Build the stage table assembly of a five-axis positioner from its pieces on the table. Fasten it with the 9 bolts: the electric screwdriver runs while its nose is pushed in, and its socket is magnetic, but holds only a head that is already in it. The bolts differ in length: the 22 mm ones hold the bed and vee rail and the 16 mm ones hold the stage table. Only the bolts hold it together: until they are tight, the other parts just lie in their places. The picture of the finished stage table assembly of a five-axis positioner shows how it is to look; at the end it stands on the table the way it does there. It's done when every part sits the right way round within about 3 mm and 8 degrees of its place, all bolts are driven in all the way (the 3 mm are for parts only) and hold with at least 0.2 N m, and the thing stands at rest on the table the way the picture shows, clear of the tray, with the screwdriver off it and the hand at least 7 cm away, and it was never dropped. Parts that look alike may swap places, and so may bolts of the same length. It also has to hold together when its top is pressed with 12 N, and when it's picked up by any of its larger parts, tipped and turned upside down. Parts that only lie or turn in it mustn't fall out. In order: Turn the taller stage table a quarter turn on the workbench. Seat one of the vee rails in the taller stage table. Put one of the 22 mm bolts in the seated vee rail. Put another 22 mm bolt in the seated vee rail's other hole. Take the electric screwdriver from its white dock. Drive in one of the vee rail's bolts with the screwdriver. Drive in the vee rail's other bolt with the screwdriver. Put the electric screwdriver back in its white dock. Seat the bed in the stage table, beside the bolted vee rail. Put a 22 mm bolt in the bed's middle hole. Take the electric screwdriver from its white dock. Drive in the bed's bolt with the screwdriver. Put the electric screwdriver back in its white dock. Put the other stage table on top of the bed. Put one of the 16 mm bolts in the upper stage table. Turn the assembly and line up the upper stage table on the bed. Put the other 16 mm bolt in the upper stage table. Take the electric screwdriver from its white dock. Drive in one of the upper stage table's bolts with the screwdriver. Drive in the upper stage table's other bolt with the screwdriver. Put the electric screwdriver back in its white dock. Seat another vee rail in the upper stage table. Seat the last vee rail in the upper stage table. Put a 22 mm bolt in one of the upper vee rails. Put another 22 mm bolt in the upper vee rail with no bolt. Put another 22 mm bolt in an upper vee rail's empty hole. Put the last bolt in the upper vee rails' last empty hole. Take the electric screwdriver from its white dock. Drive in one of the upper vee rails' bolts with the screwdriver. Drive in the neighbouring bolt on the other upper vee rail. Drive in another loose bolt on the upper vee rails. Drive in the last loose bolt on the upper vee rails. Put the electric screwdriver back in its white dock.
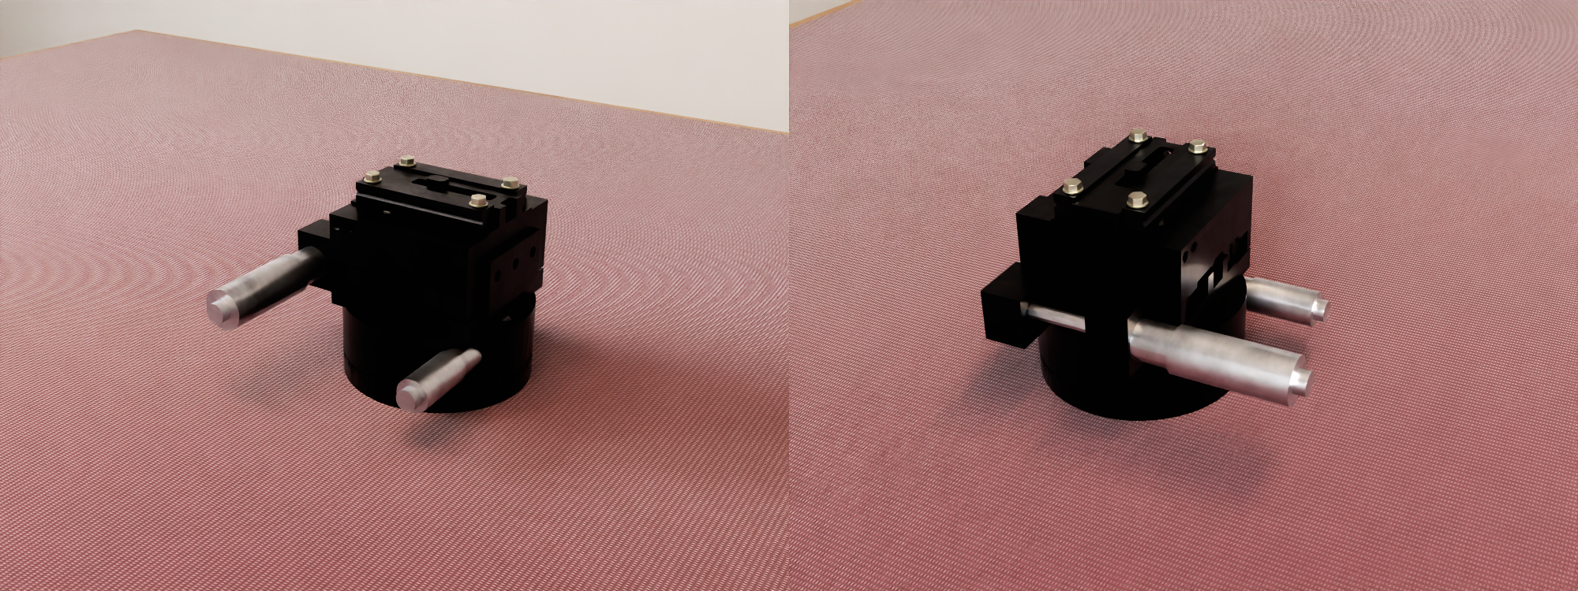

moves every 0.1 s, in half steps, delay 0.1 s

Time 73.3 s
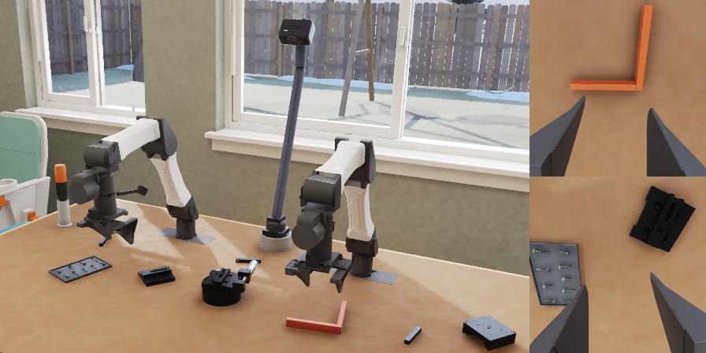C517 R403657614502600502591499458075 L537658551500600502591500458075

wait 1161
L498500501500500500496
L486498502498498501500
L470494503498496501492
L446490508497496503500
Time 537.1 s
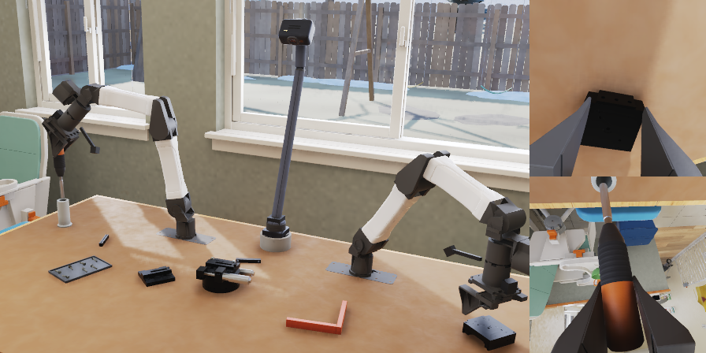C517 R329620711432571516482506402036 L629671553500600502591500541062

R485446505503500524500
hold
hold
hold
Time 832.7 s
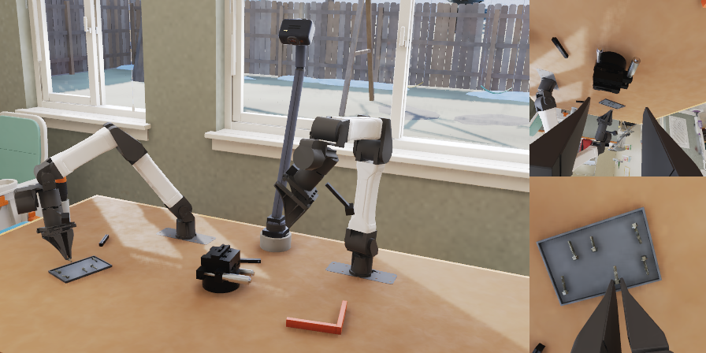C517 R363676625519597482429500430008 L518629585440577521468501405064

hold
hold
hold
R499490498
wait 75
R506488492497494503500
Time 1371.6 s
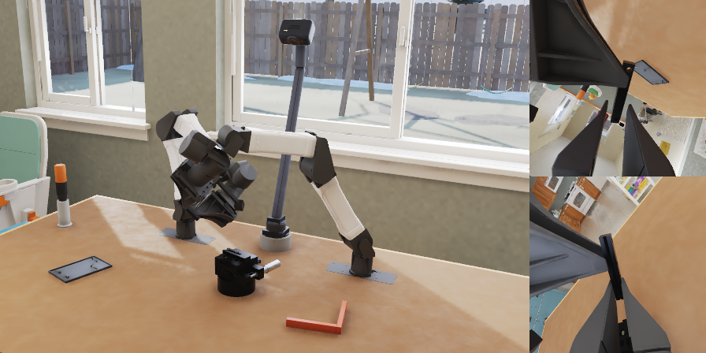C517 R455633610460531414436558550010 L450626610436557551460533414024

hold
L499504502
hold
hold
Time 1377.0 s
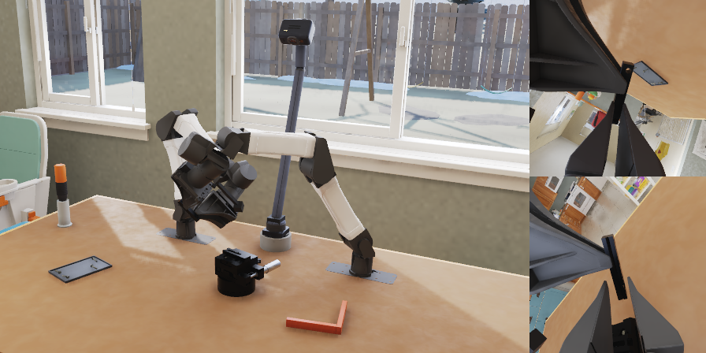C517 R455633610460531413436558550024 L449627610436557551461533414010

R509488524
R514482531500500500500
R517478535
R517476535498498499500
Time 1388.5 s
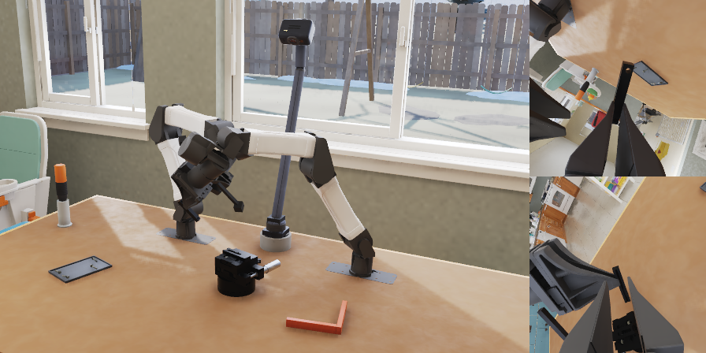C517 R447615623459545421449560561024 L450627610436557551461533414010

R442508516521524464500
R452518513518524463500
R457522511516526462500
R462524512514526462500
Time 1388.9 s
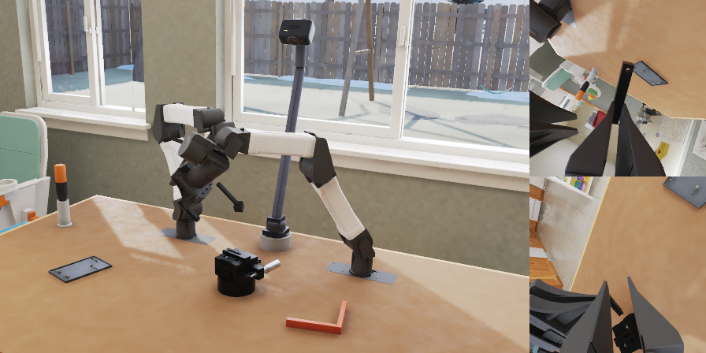C517 R437616625459562433470560574024 L450627610436557551461533414010

R466524512514526462500
R470524511514526462500
R474524512514526462500
R479522513512528463500 L502492501496502501500
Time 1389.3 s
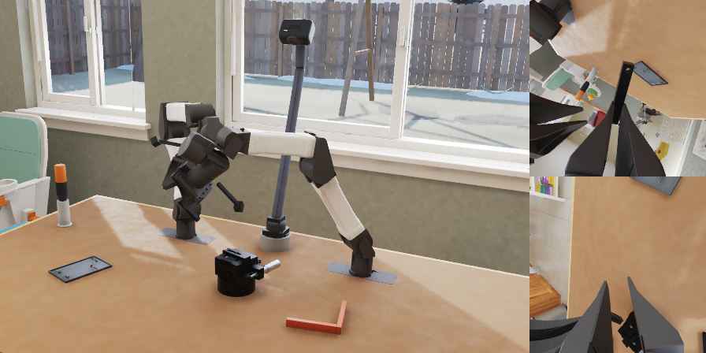C517 R431621627465575444496558581024 L450627610436557551461533414010

R482518516509528462500 L514504504486502494500
R484514515507528462500 L528518502475504487500
R486512517507528462500 L539528505467506481500
R490510516507526462500 L546526507464510479500
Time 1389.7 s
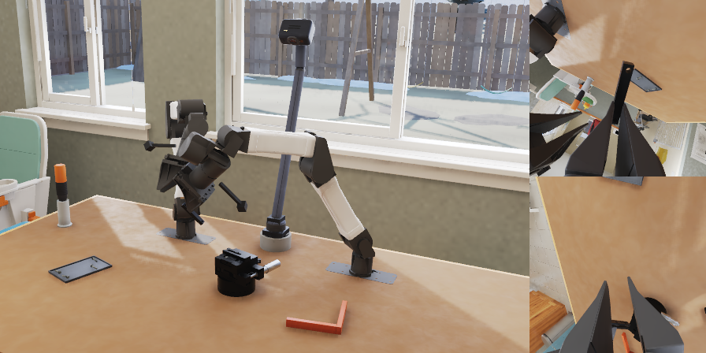C517 R428624630475585454521551583024 L453630610440566547462528412010

R492508515505528461500 L552520505464512478500
R494506514503528461500 L556518500463516476500
R495504512503528461500 L560520496464518478500
R497504511503528461500 L556524493464518478500
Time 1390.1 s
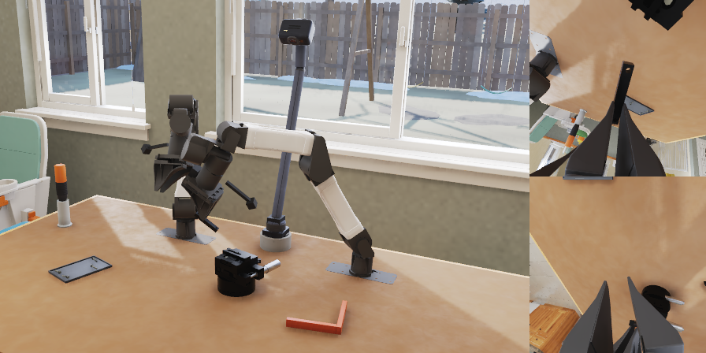C517 R426625632488591459545542579024 L462636610455583535458515410010

R499506509503528461500 L556532491466520477500
R499512504503528461500 L557534489465522475500
R497530497503528463500 L560532486467522474500
R497548490506528465500 L560528486467524474500
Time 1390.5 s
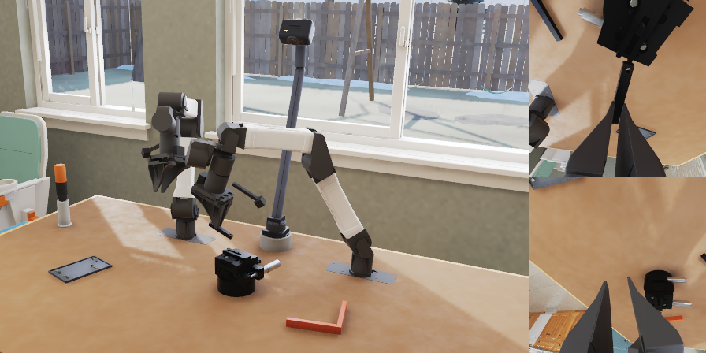C517 R426627633502592462565528570024 L471642608472594521449504414010

R496566487509524468500 L560526486470526476500
R495576485510520472500 L557526487472526475500
R495572489508518477500 L545532490479520479500
R496560493507514481500 L531534493488514481500
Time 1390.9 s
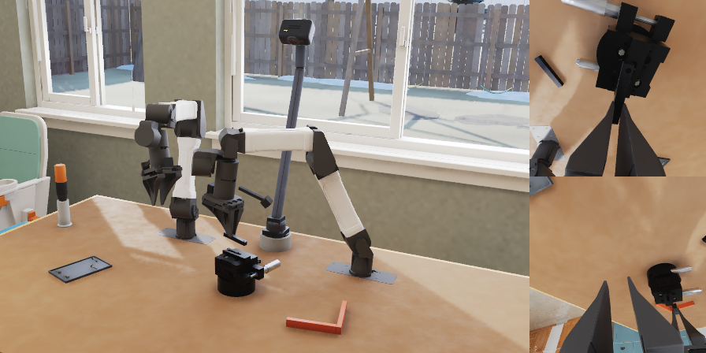C517 R425638631514593465578512561024 L481648606489599507437498422010

R498546499506512486500 L520534496496506487500
R499536498505508488500 L510526499498504492500
R500524500 L504518501498502494500
hold
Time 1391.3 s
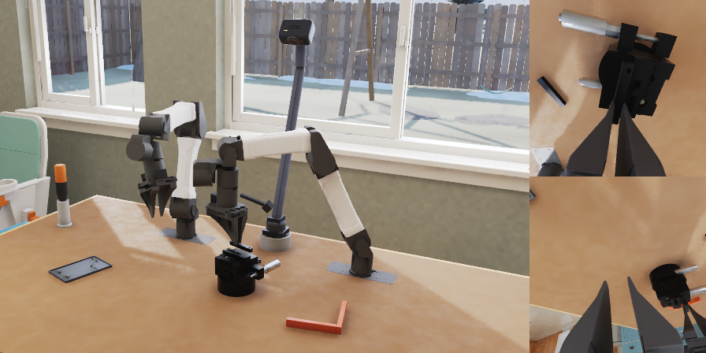C517 R425645631519592466582504557024 L484653606496600504434501425010

L500504500
hold
hold
hold
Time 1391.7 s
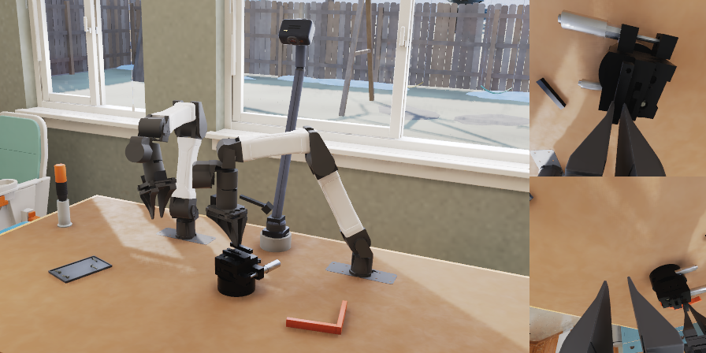C517 R425646631520592466582503557024 L484654606497600504434501425010

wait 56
L501502498
L502508493499500496500
L502514493
L503512495499500496500
hold
L501504496
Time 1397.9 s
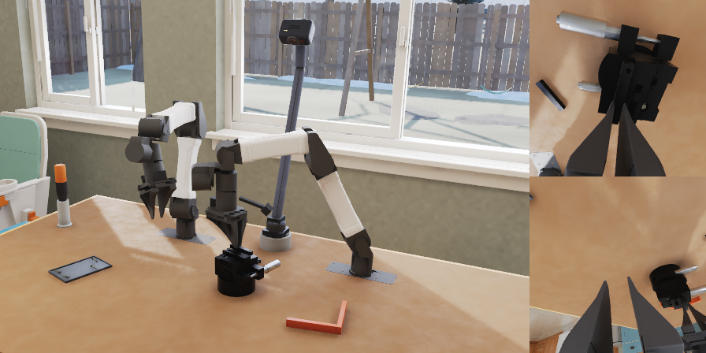C517 R425646631520592466582503557024 L484655605498600504434502425010

hold
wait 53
L500504494
L500506494499498498500
L500506494
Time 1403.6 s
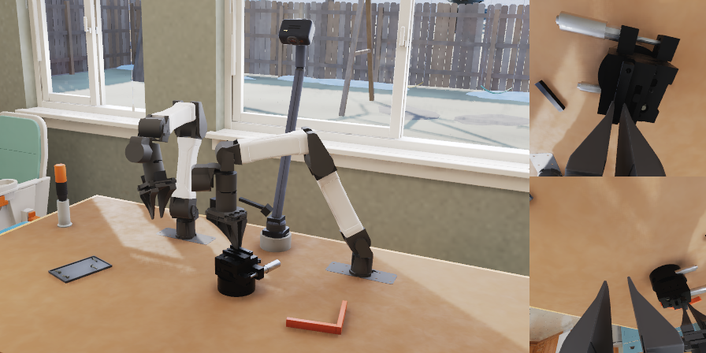C517 R425646631520592466582503556024 L484656605499600504434502425010

L498506494
L499506496
L499506496
hold
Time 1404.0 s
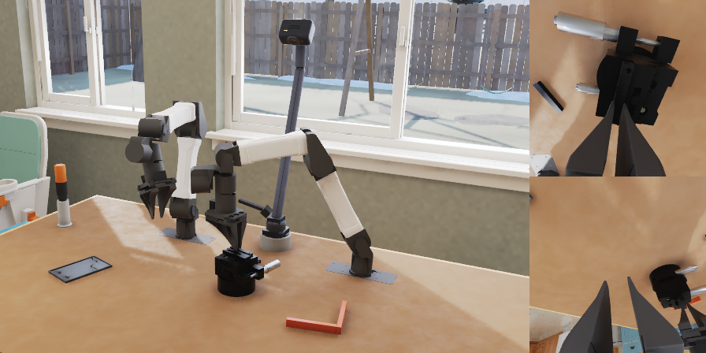C517 R425646631520592466582503556024 L484657604499600504435503424010

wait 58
L499500498
L499496502500502500500
L499494502
L496494499
hold
hold
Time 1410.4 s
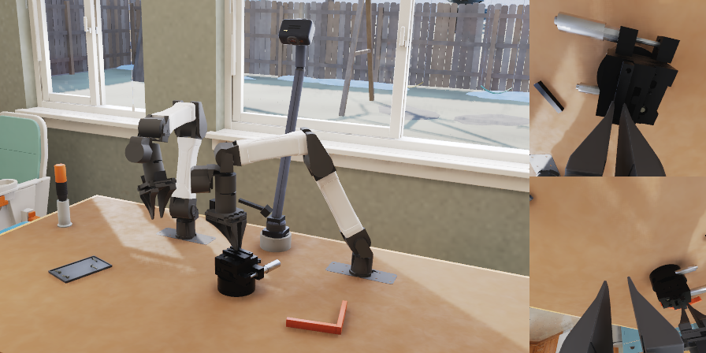C517 R425646631520592466582503556024 L484656605500600504434503425010

L496500501
L496506501
hold
hold
L498504499
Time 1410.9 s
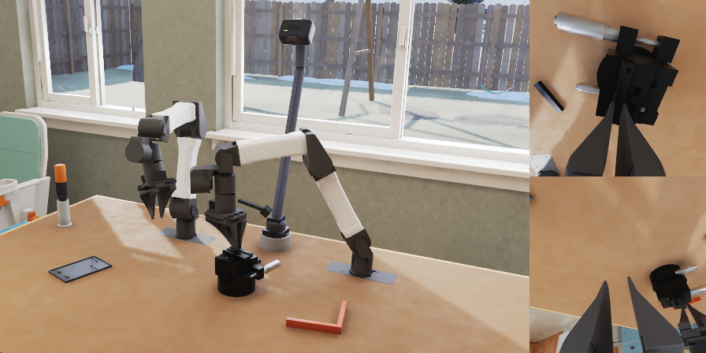C517 R425646631520592466582503556024 L484657605500600504434503425010

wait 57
L498500501
L499496502
L498494501
L496494501
hold
L496496499
L498500499
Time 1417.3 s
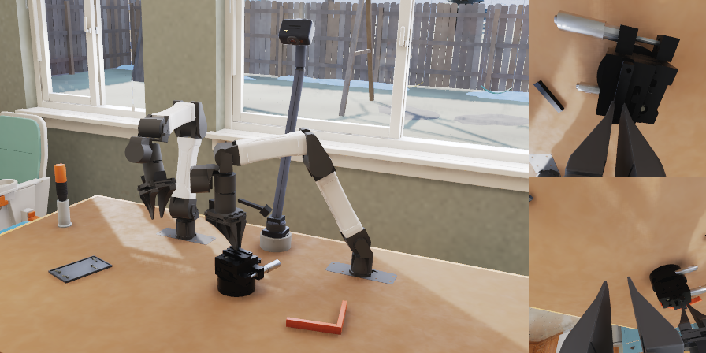C517 R425646631520592466583503556024 L484656605500600504434503425010

L498504501
L499506502
hold
hold
hold
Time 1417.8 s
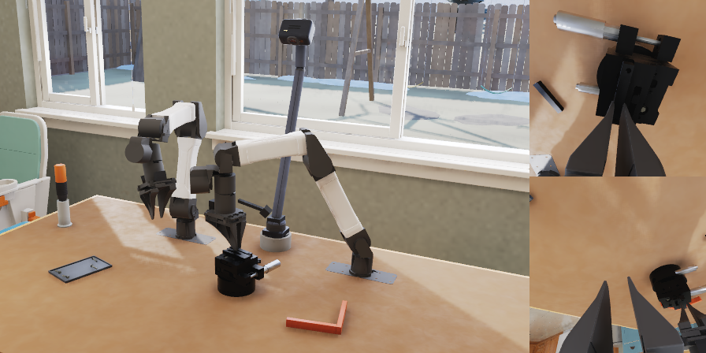C517 R425646631520592466583503556024 L484657605500600504434503425010

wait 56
L498504501
L499504502500500500514
L500504500500500500507
hold
hold
L498500501
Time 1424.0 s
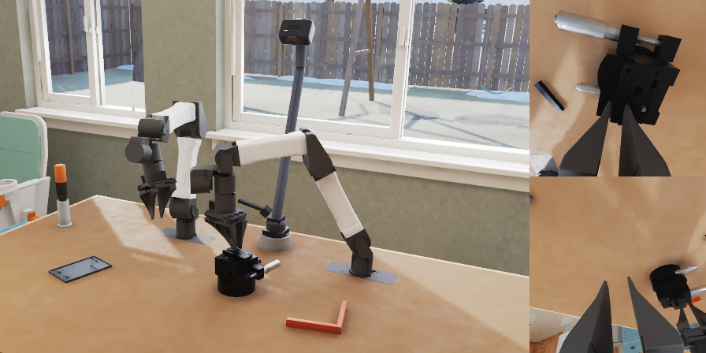C517 R425646631520592466583503556024 L484657605500600505434503425017

L499490498
L501480498499500502500
L499472496499498504500
L499470496498498507500
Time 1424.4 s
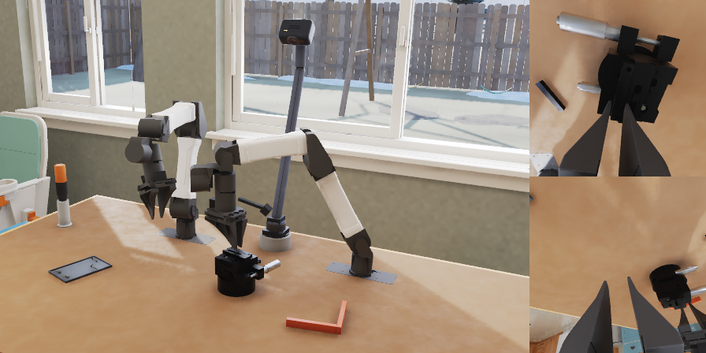C517 R425646631520592466583503556024 L484655605500600504434503425017

L499468496497498509500
L499472496497500509500
hold
L499490498499500504500
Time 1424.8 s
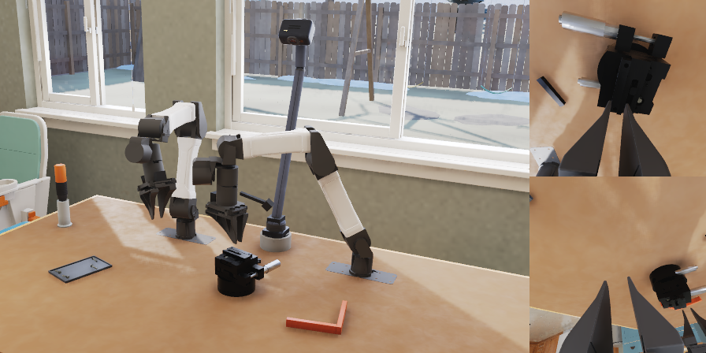C517 R425646631520592466583503556024 L484651604496600503435500424017

hold
hold
hold
L501494498
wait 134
R504502499 L503494497
R516508497502494501500 L508494485501494504500
